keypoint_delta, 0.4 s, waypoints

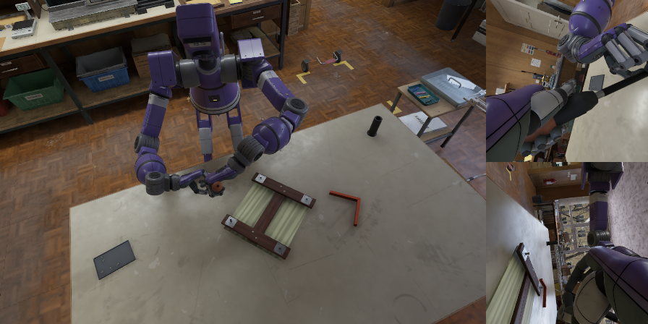R -166 941 597, 75 58 -32, 58 -34 74, 0, tips 18 38 106, 19 54 107, 6 44 64, -10 42 57. L -139 841 481, -12 77 -63, 99 16 1, 0, tips 66 -95 79, 21 -30 73, 5 -26 65, -11 -25 60. Base. Camera 1119, -4 79 61, 100 5 0

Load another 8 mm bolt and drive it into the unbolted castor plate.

R506495508487505485489507483t500502499i501497498m500500500r500499501 L494498499520503504520505500t499499501i500500496m500496496r500497495 B500500500
